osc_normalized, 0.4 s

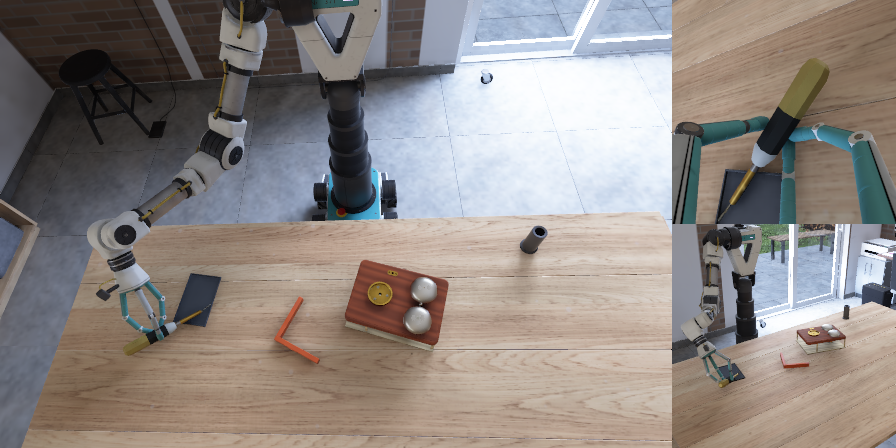R 698 -506 802, 64 23 -73, -44 -67 -59, 17, tips 0 -25 198, 4 9 195, -4 9 195. Base. Camera 951 65 1808, -49 -9 -86, -2 100 -9

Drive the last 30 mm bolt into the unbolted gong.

[0.034, 0.054, 0.002, 0.005, 0.007, 0.126, 0.82, 0.000, 0.000, 0.000, 0.000, 0.000, 0.000, 0.000, 0.000, 0.000, 0.000, 0.000, 0.000]
